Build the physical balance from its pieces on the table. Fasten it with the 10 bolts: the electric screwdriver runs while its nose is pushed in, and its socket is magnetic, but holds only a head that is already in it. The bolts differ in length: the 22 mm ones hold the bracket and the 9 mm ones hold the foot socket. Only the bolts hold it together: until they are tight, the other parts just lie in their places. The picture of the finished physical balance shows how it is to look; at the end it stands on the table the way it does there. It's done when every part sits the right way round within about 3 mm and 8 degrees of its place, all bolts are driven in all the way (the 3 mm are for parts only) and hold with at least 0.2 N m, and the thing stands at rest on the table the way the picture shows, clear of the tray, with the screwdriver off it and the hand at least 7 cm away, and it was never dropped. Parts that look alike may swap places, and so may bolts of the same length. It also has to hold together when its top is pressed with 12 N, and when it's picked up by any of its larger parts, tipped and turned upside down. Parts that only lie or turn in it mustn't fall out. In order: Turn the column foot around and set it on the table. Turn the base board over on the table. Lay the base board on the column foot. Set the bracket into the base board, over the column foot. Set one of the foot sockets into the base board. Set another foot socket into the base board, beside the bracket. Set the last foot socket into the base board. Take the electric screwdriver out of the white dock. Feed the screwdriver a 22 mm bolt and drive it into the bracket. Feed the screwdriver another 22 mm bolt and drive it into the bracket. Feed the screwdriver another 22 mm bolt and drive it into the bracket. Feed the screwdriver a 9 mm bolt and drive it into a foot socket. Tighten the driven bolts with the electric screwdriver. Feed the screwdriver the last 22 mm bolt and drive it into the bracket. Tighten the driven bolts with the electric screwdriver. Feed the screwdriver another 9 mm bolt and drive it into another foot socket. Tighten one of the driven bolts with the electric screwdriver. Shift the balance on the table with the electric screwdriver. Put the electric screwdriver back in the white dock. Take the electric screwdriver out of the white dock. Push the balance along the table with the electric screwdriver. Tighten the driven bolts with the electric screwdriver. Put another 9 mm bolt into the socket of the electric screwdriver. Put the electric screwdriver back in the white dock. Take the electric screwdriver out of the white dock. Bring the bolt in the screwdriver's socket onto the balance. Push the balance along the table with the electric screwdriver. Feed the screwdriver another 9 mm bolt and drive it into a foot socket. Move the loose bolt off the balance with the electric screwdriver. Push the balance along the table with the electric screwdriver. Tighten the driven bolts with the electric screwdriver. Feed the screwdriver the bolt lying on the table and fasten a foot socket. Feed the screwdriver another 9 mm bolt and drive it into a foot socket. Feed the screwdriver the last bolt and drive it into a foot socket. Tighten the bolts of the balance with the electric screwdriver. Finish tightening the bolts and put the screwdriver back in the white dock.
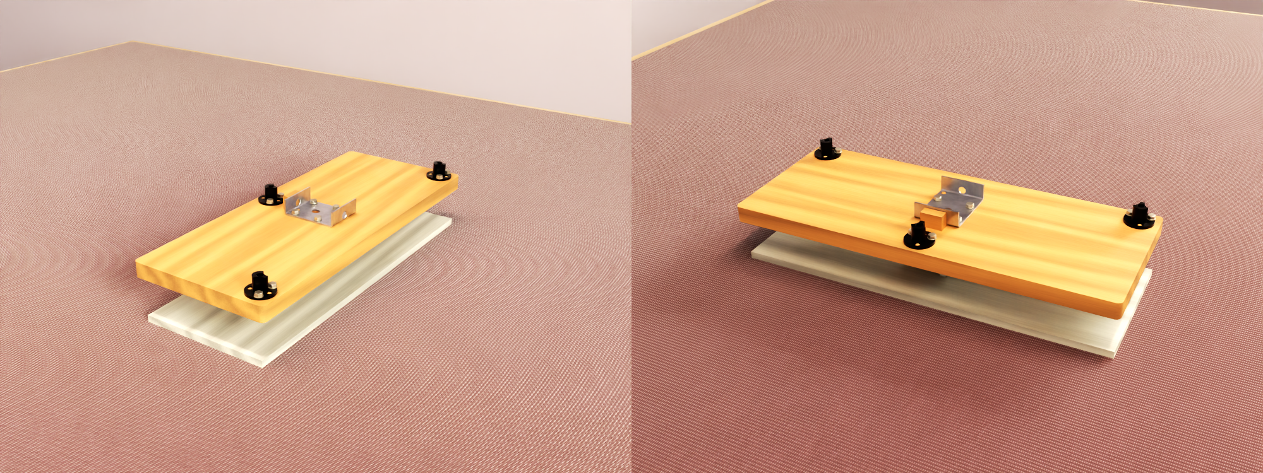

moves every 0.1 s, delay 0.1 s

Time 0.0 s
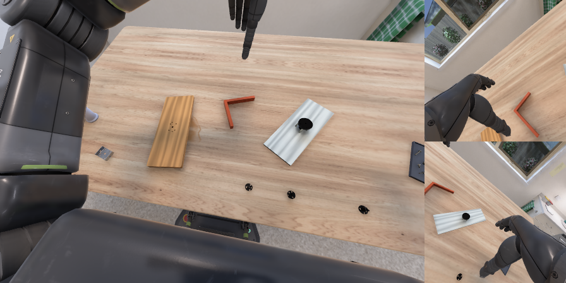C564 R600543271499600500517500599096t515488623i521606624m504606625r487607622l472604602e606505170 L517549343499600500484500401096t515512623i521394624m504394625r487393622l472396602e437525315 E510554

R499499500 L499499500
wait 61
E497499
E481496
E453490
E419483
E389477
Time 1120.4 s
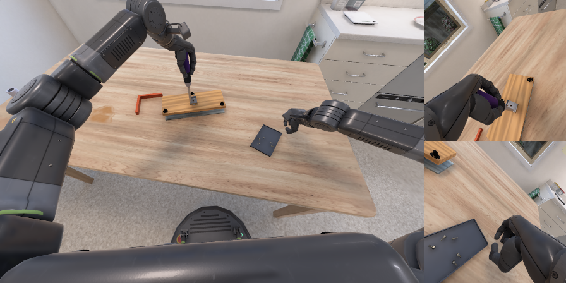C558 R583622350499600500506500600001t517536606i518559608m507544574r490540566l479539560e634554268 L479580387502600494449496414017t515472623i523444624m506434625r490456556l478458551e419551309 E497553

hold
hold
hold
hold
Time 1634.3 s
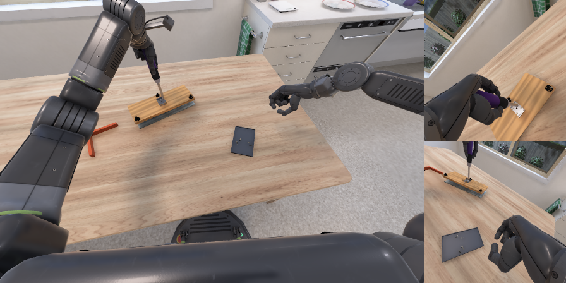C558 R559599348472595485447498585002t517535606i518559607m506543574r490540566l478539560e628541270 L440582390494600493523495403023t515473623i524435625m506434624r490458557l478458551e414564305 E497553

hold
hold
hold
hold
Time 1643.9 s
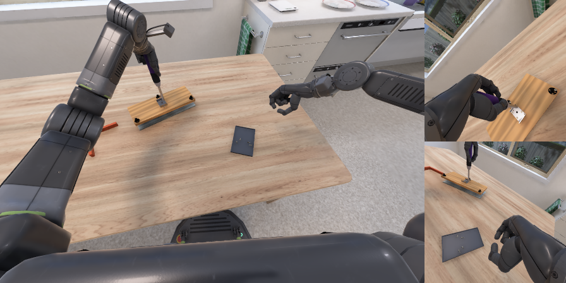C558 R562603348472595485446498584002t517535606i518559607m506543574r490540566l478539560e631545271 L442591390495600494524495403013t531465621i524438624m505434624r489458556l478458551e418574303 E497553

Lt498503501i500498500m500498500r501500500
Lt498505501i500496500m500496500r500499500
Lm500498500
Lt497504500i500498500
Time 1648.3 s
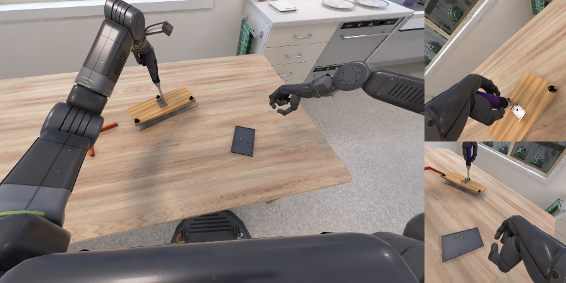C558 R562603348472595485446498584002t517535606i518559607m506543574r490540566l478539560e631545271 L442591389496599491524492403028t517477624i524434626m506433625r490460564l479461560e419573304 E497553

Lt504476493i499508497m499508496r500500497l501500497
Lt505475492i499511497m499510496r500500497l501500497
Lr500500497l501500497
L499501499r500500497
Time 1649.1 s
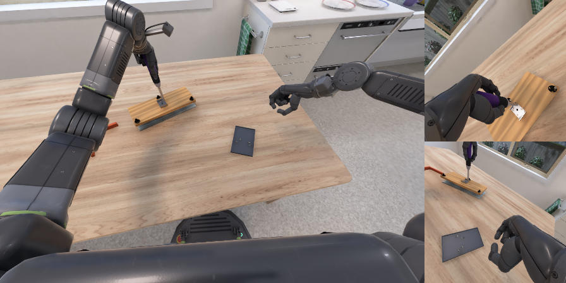C558 R562603348472595485446498584002t517535606i518559607m506543574r490540566l478539560e631545272 L442591388496599491524492403022t520472624i524435625m506434624r490460561l479461554e421575304 E497553

L490501493504500493500l500499498
L487501491505500491500t504478492i498511497r500499497
L486502490506500490500l500499499
L486502490506500490500r500499498l500499499
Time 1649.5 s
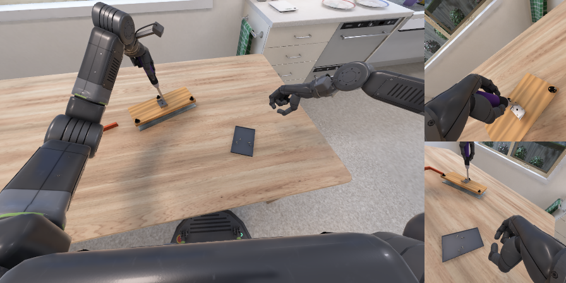C558 R562603348472595485446498584002t517535606i518559607m506543574r490540566l478539560e631545272 L438591386505600496523495403022t522471623i524434625m506434624r490459558l479460552e416579301 E497553

L486503491506499491500i498512496
L486503491506499491500r500499499l500499499
L485504491506500490500m500508497r500499499
L485504490505500490500
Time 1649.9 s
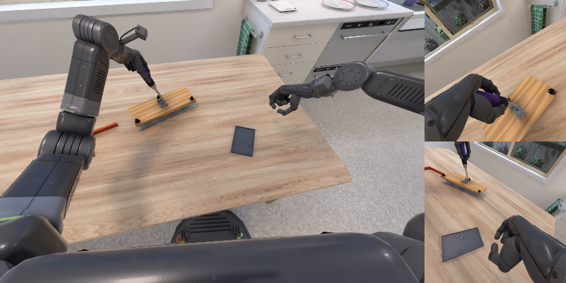C558 R562603348472595485446498584002t517535606i518559607m506543574r490540566l478539560e631545272 L434592383517598505523501403021t523471623i523434625m506435624r490458557l478458551e410586295 E497553

L486504491505500490500r500499499
L488504492505500491500
L491501494504500494500
L494496496502500497500
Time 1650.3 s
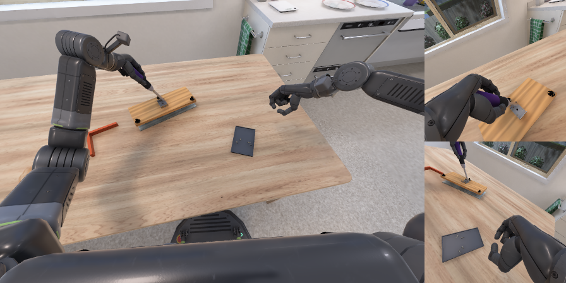C558 R562603348472595485446498584002t517535606i518559607m506543574r490540566l478539560e631545272 L430594380529595512523505403021t524471623i523434625m506435624r490457556l478458551e405592288 E497553

L497489497
L498483497
L499481497t500478492
L498483498
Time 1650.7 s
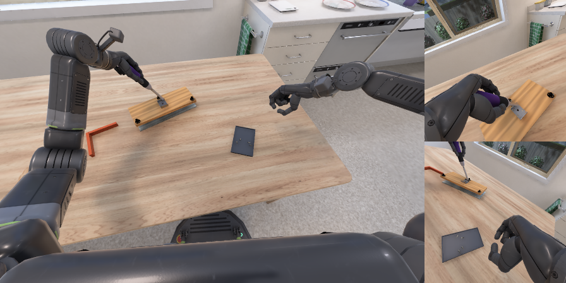C558 R562603348472595485446498584002t517535606i518559607m506543574r490540566l478539560e631545271 L429589379531594513523505403021t524471623i523434625m506435624r490457556l478458551e403591287 E497553

L498487499
hold
hold
hold
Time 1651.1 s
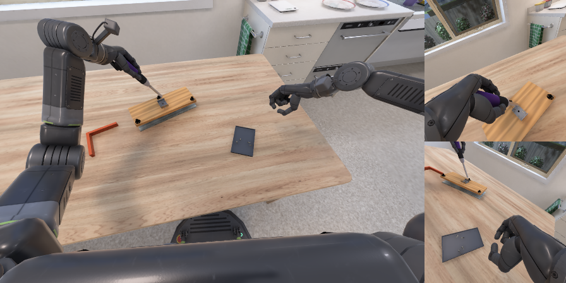C558 R562603348472595485446498584002t517535606i518559607m506543574r490540566l478539560e631545271 L428587379531594513523505403021t524471623i523434625m506435624r490457556l478458551e403590288 E497553

hold
Lm500507498
Lt499478493
hold
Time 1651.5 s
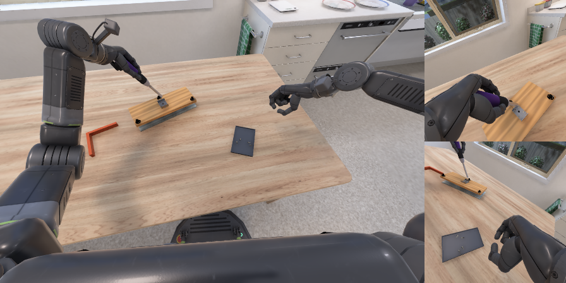C558 R562603348472595485446498584002t517535606i518559607m506543574r490540566l478539560e631545271 L428587379531594513523505403021t524471623i523434625m505435625r490457556l478458551e403590288 E497553

hold
hold
hold
Li499512496
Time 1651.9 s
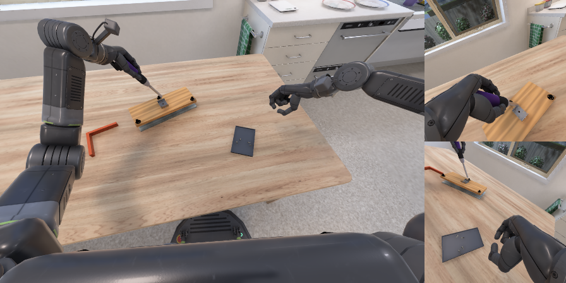C558 R562603348472595485446498584002t517535606i518559607m506543574r490540566l478539560e631545271 L428587379531594513523505403021t523471624i523434625m505435625r490457556l478458551e403590288 E497553

hold
Lt499478492
hold
hold
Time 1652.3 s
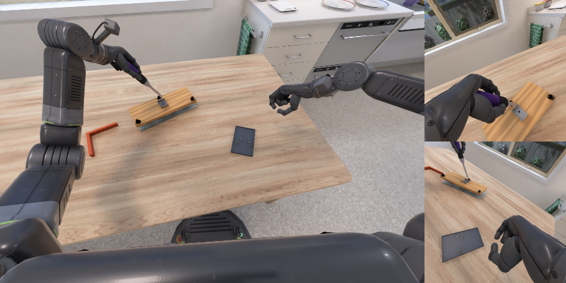C558 R562603348472595485446498584002t517535606i518559607m506543574r490540566l478539560e631545271 L428587379531594513523505403021t523471624i523434625m505435625r490457556l478458551e403590288 E497553

hold
hold
hold
hold
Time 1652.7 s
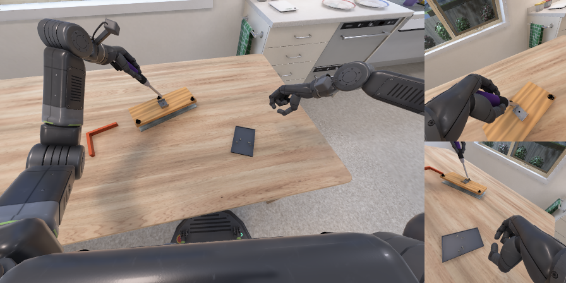C558 R562603348472595485446498584002t517535606i518559607m506543574r490540566l478539560e631545271 L428587379531594513523505403021t523471624i523434625m505435625r490457556l478458551e403590288 E497553

hold
hold
hold
hold
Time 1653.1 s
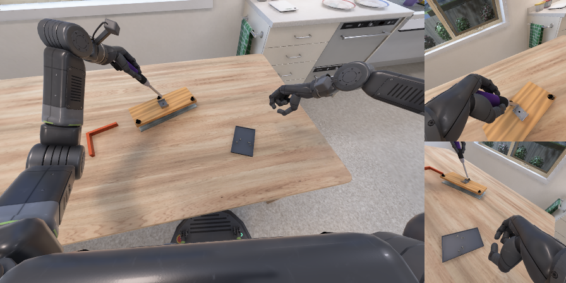C558 R562603348472595485446498584002t517535606i518559607m506543574r490540566l478539560e631545271 L428587379531594513523505403021t523471624i523434625m505435625r490457556l478458551e403590288 E497553

hold
hold
hold
hold
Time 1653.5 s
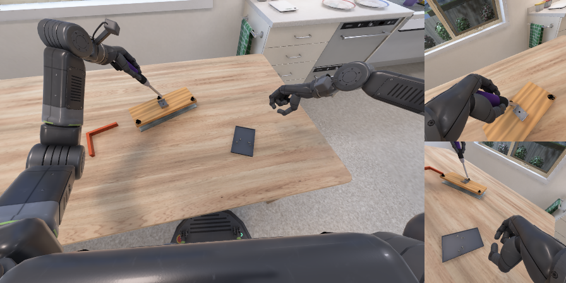C558 R562603348472595485446498584002t517535606i518559607m506543574r490540566l478539560e631545271 L428587379531594513523505403021t523471624i523434625m505435625r490457556l478458551e403590288 E497553

hold
hold
hold
Li499511497
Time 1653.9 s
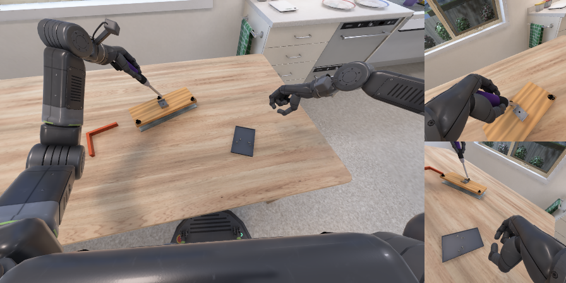C558 R562603348472595485446498584002t517535606i518559607m506543574r490540566l478539560e631545271 L428587379531594513523505403021t523471624i523434625m505435625r490457556l478458551e403590288 E497553

hold
hold
hold
hold
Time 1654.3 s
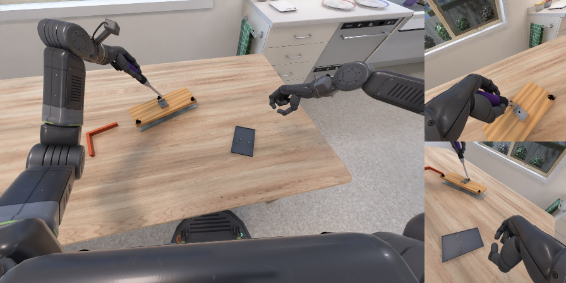C558 R562603348472595485446498584002t517535606i518559607m506543574r490540566l478539560e631545271 L428587379531594513523505403021t523471624i524434625m505435625r490457556l478458551e403590288 E497553

hold
hold
hold
L501498499500500501500
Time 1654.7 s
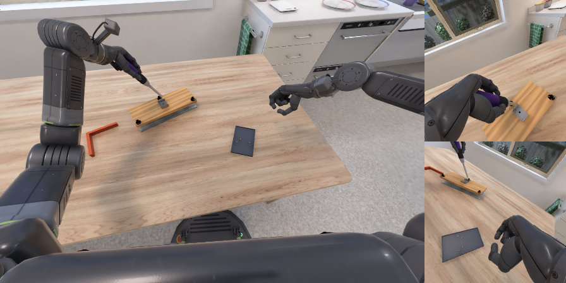C558 R562603348472595485446498584002t517535606i518559607m506543574r490540566l478539560e631545271 L428587379531594513523505403021t523471624i524434625m505435625r490457556l478458551e403590288 E497553

L504497500498500504500
L509495501495500508500
L514493502493499513500
L518493503491498516500
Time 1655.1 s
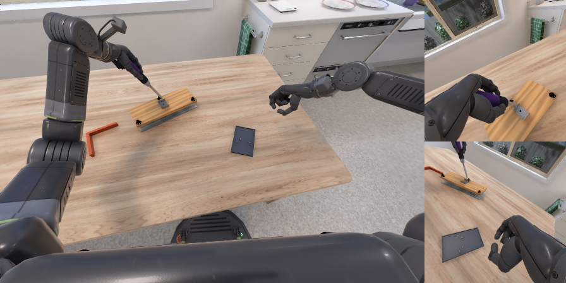C558 R562603348472595485446498584002t517535606i518559607m506543574r490540566l478539560e632545271 L431586380521598507523502403021t523471624i524434625m505435625r490457556l478458551e406586292 E497553

L521494503489498519500
L519496503490499518500
L514499502493499514500
L508501501496499509500
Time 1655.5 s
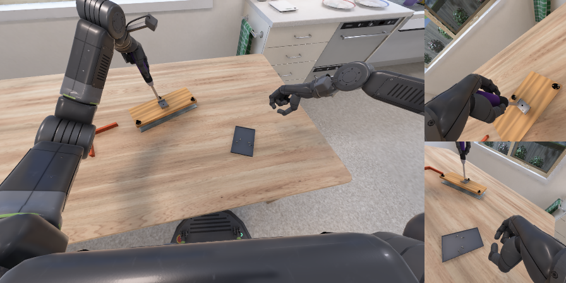C558 R562604348472595485446498584002t517535606i518559607m506543574r490540566l478539560e631545271 L437585381497600494526495404021t523471624i524434625m505435625r490457556l478458551e414577300 E497553

L503502499498500504500
L500501499499500501500
hold
hold
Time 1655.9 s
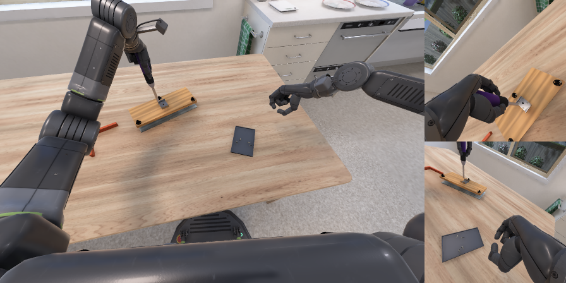C558 R562603348472595485446498584002t517535606i518559607m506543574r490540566l478539560e631545271 L438586381493599492527494404021t523471624i524434625m505435625r490457556l478458551e416576301 E497553

hold
hold
hold
Lt499478491
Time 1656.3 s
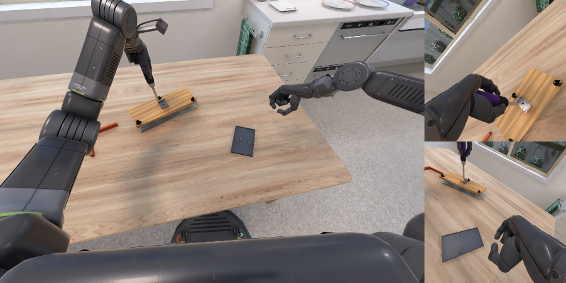C558 R562603348472595485446498584002t517535606i518559607m506543574r490540566l478539560e631545271 L438586381494599492527494404021t523471624i524434625m505435625r490457556l478458551e416576301 E497553

hold
hold
hold
hold
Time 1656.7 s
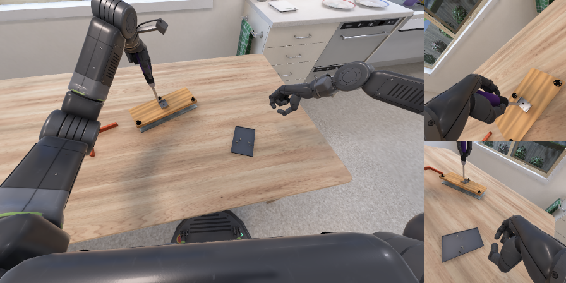C558 R562603348472595485446498584002t517535606i518559607m506543574r490540566l478539560e631545271 L438586381494599492527494404021t523470623i524434625m505434625r490457556l478458551e416576301 E497553

hold
hold
hold
hold
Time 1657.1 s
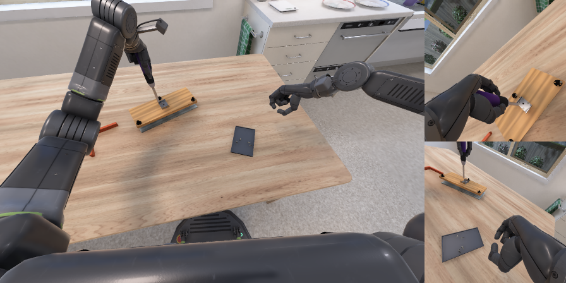C558 R562603348472595485446498584002t517535606i518559607m506543574r490540566l478539560e631545271 L438586381494599492527494404021t523470623i524434625m505434625r490457556l478458551e416576301 E497553

hold
hold
hold
hold
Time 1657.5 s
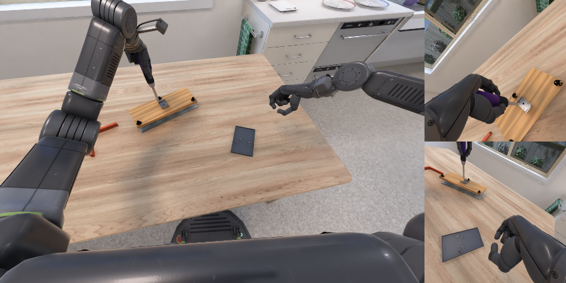C558 R562603348472595485446498584002t517535606i518559607m506543574r490540566l478539560e631545271 L438586381494599492527494404021t523470623i524434625m505434625r490457556l478458551e416576301 E497553

hold
hold
hold
hold
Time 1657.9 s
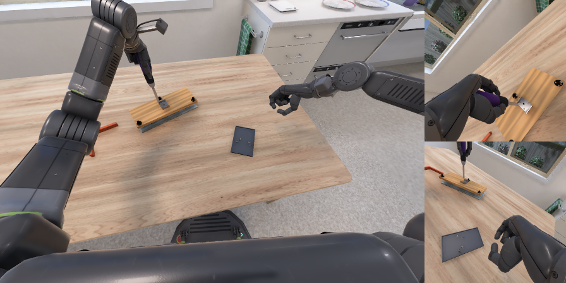C558 R562603348472595485446498584002t517535606i518559607m506543574r490540566l478539560e631545271 L438586381494599492527494404021t523470623i524434625m505434625r490457556l478458551e416576301 E497553

hold
hold
hold
hold
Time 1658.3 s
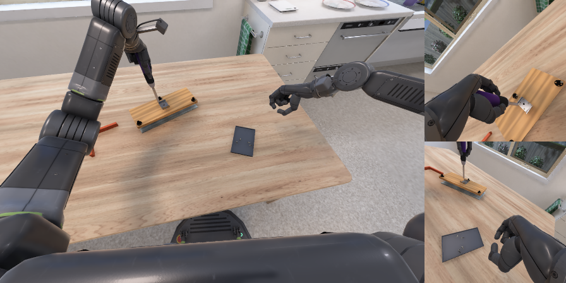C558 R562603348472595485446498584002t517535606i518559607m506543574r490540566l478539560e631545271 L438586381494599492527494404021t523470623i524434625m505434625r490457556l478458551e416576301 E497553

hold
hold
hold
hold
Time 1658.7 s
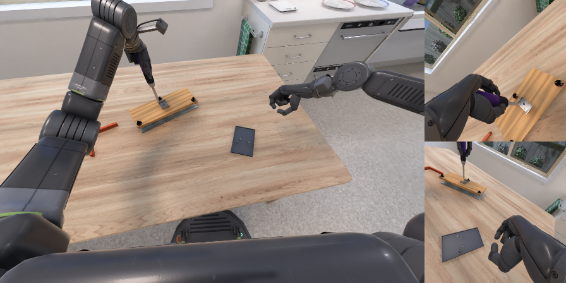C558 R562603348472595485446498584002t517535606i518559607m506543574r490540566l478539560e631545271 L438586381494599492527494404021t523470623i524434625m505434625r490457556l478458551e416576301 E497553

hold
hold
hold
hold
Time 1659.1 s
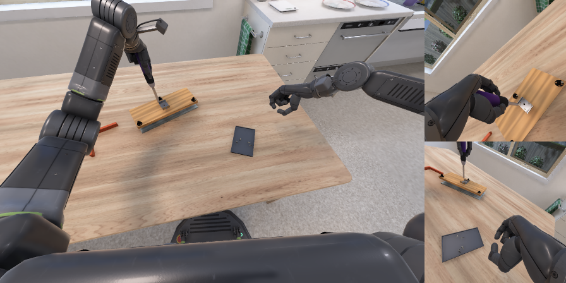C558 R562603348472595485446498584002t517535606i518559607m506543574r490540566l478539560e631545271 L438586381494599492527494404021t523470623i524434625m505434625r490457556l478458551e416576301 E497553

L500499499
L501501498
L501504498i498512497
L501507498
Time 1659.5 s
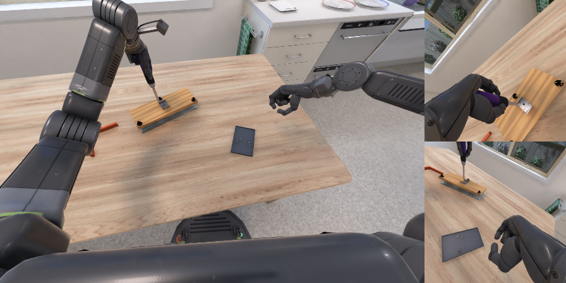C558 R562603348472595485446498584002t517535606i518559607m506543574r490540566l478539560e631545271 L439587381494599492527494404021t523470623i524434625m505434625r490457556l478458551e416577301 E497553

L500507499
L499506499
L499507499m500507498
L499507499
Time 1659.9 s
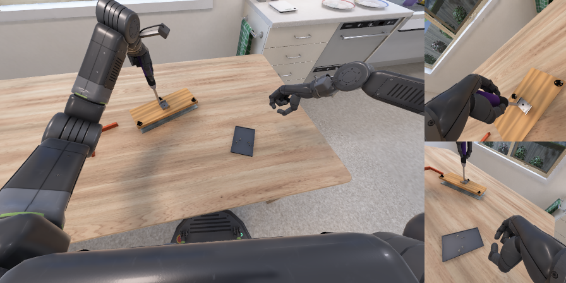C558 R560600345472595485447498585002t517535606i518559607m506543574r490540566l478539560e628542267 L437585379493600493526495404021t523471623i524434625m505435625r490457556l478458551e413575298 E497553

hold
hold
hold
hold
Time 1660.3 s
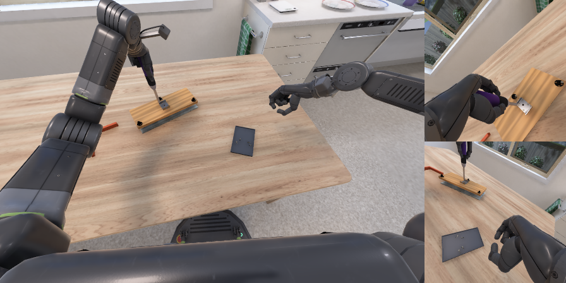C558 R560600345472595485447498585002t517535606i518559607m506543574r490540566l478539560e628542267 L437585379493600493526495404021t523470623i524434625m505434625r490457556l478458551e413575298 E497553

hold
hold
L499501498i498512496
L499497498
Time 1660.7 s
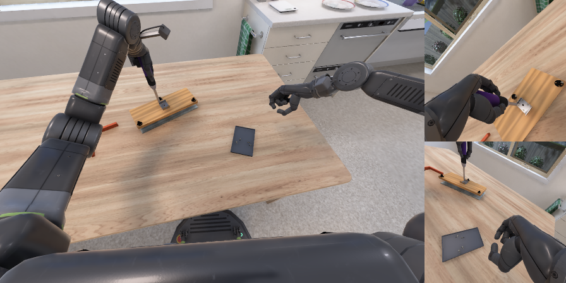C558 R560600345472595485447498585002t517535606i518559607m506543574r490540566l478539560e628542268 L437585379493600493526495404021t523470623i524434625m505434625r490457556l478458551e413575298 E497553

L499494498
L499492498
L499492498
Lt499478492
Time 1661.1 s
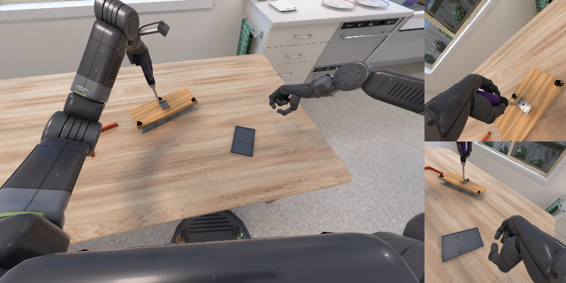C558 R562603348472595485446498584002t517535606i518559607m506543574r490540566l478539560e631545271 L439587381494599492527494404021t523470623i524434625m505434625r490457556l478458551e416577301 E497553

hold
hold
hold
hold
